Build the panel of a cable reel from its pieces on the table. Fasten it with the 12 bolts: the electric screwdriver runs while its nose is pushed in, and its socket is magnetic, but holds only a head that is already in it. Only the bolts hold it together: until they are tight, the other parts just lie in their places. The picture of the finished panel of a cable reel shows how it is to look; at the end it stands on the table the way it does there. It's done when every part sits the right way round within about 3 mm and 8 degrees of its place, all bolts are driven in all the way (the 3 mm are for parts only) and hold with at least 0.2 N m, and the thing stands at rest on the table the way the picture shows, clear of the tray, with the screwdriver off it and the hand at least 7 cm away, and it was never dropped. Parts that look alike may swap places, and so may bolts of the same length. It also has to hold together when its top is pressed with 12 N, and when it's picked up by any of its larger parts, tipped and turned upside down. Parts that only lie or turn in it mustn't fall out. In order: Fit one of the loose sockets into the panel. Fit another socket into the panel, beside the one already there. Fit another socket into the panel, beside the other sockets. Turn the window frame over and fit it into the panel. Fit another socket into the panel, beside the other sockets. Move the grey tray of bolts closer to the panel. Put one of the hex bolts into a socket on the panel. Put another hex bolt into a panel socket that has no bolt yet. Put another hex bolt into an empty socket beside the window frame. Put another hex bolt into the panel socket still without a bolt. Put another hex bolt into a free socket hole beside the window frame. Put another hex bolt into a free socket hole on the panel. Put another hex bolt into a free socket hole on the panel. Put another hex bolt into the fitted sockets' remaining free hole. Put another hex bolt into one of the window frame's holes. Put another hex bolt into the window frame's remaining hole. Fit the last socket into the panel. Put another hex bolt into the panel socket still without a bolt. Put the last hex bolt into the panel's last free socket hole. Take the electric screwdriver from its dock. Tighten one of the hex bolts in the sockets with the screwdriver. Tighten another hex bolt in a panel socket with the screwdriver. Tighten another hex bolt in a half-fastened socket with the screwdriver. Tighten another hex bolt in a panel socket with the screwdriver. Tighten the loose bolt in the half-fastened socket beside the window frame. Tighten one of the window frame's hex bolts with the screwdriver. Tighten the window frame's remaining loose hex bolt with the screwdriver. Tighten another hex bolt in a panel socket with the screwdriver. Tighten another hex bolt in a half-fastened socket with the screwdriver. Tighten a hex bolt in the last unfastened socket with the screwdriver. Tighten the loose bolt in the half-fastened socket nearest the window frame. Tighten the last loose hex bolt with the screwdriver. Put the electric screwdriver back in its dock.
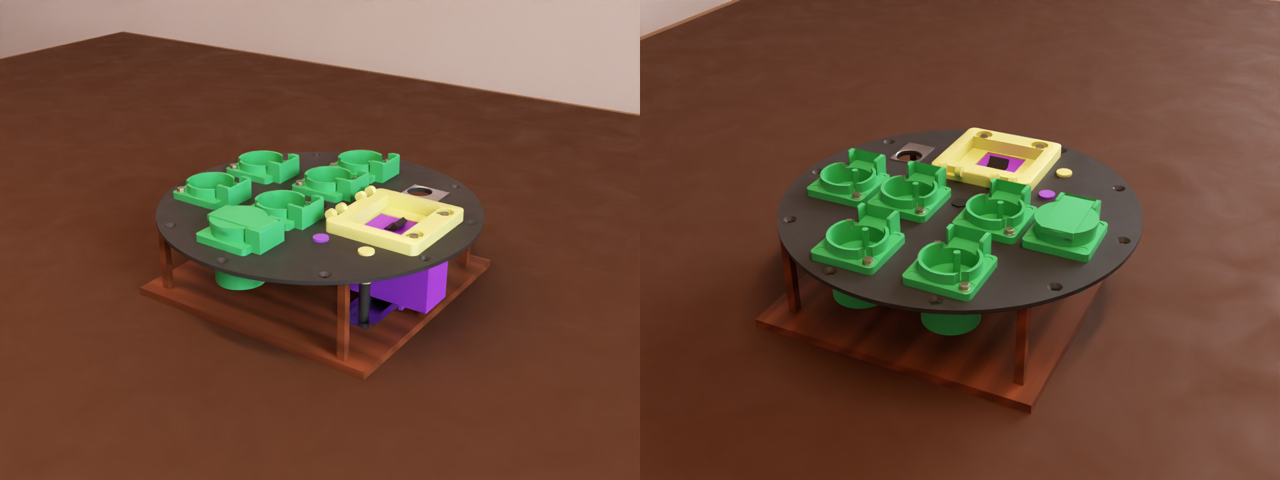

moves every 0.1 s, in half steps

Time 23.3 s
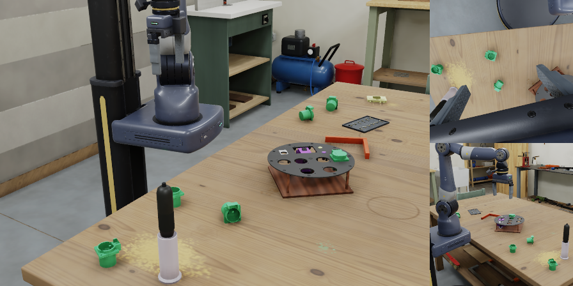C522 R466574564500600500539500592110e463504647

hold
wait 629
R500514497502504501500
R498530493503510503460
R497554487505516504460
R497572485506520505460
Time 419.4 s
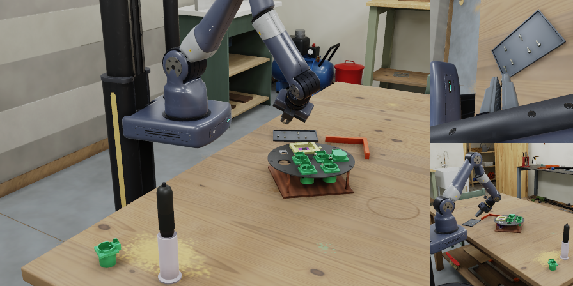C522 R550639645486572568585544470006e519527632

R514492397472528536500
R513492398470528535500
R510490398469530534500
R508492400469530531500
R510492398469532531500
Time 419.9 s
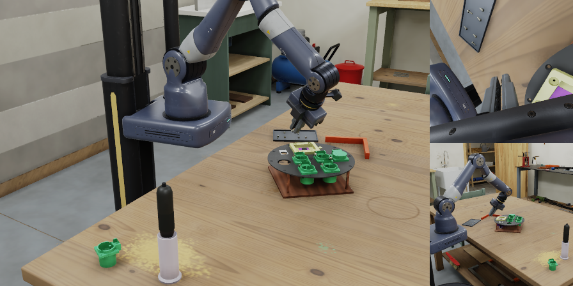C522 R553637617477583552554555436006e519530626

R511492397467534530500
R511490397466534528500
R510490398465534526500
R508492400467532524500
R508492400465534523500
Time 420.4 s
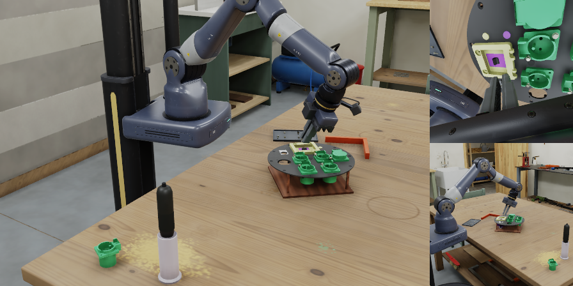C522 R556634589468589533516539409006e521537618

R509494403464534522500
R510496401463534519500
R510502407465532517500
R509508421468526513500
R508516438475520508500
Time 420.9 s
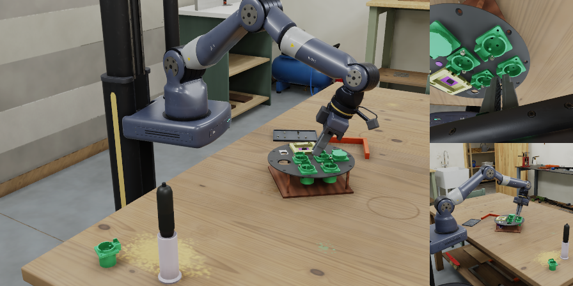C522 R559633564460591515482508402006e526549610

R505520463485514506500
R501520483492506504500
R500512494
hold
hold
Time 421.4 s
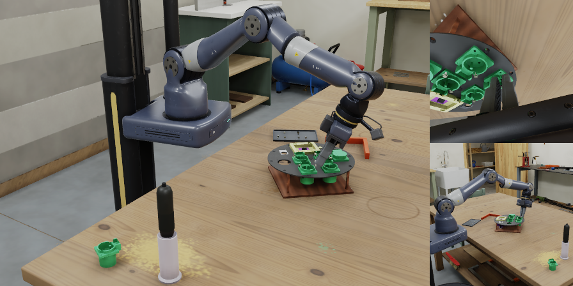C522 R560637558459590510475500403006e527555608

hold
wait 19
R499502502500502500500
R499506502
R499510502
R499510502
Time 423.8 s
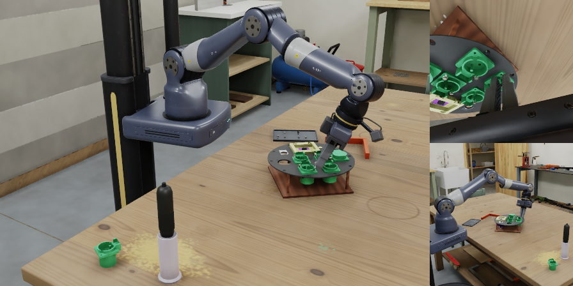C522 R560639558459590511475500403006e528556608

R500510500
R498508499
R497506500
hold
R499502502
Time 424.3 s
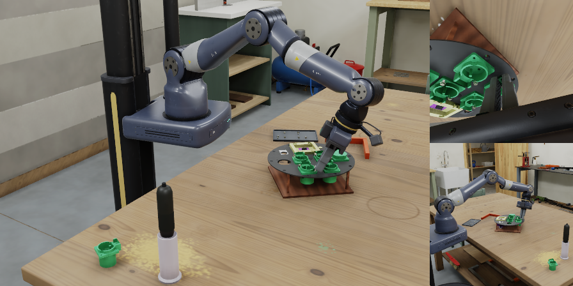C522 R560641558459590511475500403006e528557607

hold
R499502502
R499502502
R499504502
R500506500
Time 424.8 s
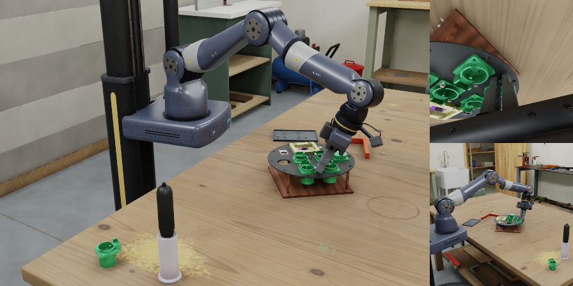C522 R560642558459590511475500403006e528557607

R498506499
hold
R499500502
hold
hold
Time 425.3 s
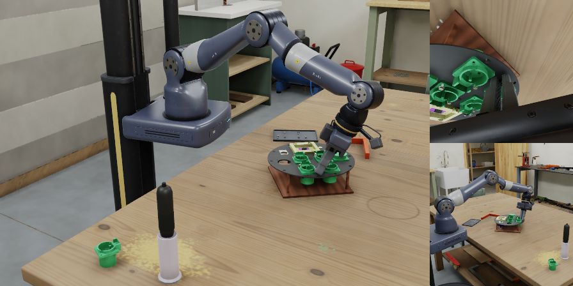C522 R560643558459590511475500403006e528558607

hold
hold
hold
hold
R499500502498500499505
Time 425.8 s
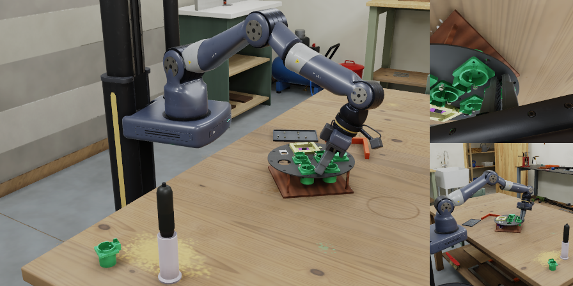C522 R560643558458590511475500403006e528558607

R499500502498500499504
hold
hold
R498498499
hold
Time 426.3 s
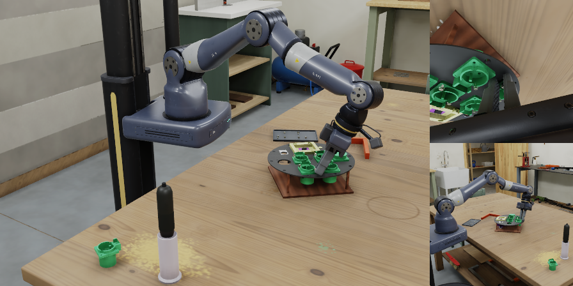C522 R560643558459591510475499403010e528558607

hold
hold
hold
R499498502
hold
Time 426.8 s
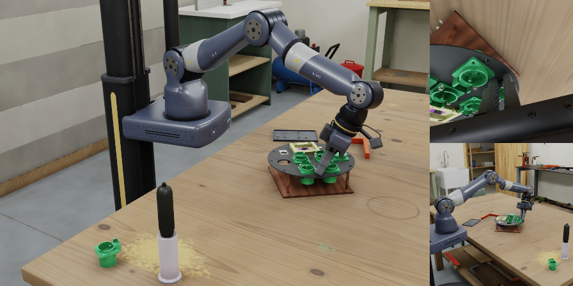C522 R560643558459591510475499403010e528557607

hold
hold
hold
hold
hold
